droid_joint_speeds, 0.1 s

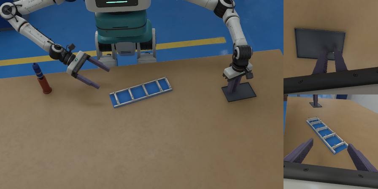R joints 64 73 -99 125 -43 10 -79, 391 -93 853, 33 84 -42, 93 -36 0, 109. L joints 41 69 -42 73 -105 87 22, 439 557 776, 0 0 -100, 41 -91 0, 18. Torso joints 314. Base. Camera 1350 150 1920, -62 -3 -78, 1 100 -5

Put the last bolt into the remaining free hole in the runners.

[0.00, 0.00, 0.00, 0.00, 0.00, 0.00, 0.00, 0.15, 0.03, -0.05, -0.01, -0.06, -0.03, 0.00, -0.02, 0.89, 0.000, 0.000, 0.000, 0.00]
